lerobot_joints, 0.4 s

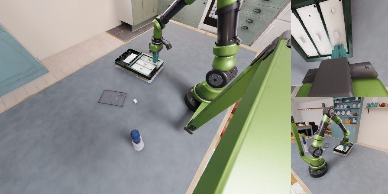R joints 10 24 2 111 -13 54 -32, 380 -49 68, -2 3 -100, 15 -99 -4, 6. Camera 27 448 533, 36 -41 -84, -75 -67 0
{"j1.pos": 10.0, "j2.pos": 24.1, "j3.pos": 2.0, "j4.pos": 111.4, "j5.pos": -13.0, "j6.pos": 53.7, "j7.pos": -31.8, "grip.pos": 7}

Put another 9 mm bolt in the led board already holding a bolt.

{"j1.pos": 10.0, "j2.pos": 24.6, "j3.pos": 1.9, "j4.pos": 111.5, "j5.pos": -13.0, "j6.pos": 53.1, "j7.pos": -31.5, "grip.pos": 0}
